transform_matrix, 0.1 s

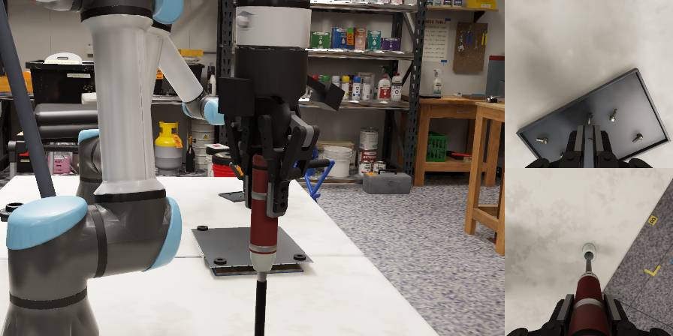R 342 -736 330, 0 0 -100, 48 -88 0, 32. L 502 550 41, 0 5 -100, -100 6 0, 8. Camera 232 -1391 485, 14 97 -19, 99 -13 4
right matrix: 0.879 0.477 0.003 0.342 0.477 -0.879 0.001 -0.736 0.003 0.001 -1.000 0.330; gripper: 0.032
left matrix: -0.062 -0.998 -0.001 0.502 -0.997 0.062 0.051 0.550 -0.051 0.004 -0.999 0.041; gripper: 0.008

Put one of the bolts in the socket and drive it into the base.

right matrix: 0.879 0.477 0.003 0.342 0.477 -0.879 0.001 -0.736 0.003 0.001 -1.000 0.331; gripper: 0.022
left matrix: -0.050 -0.999 -0.003 0.502 -0.997 0.050 0.051 0.550 -0.051 0.005 -0.999 0.034; gripper: 0.009
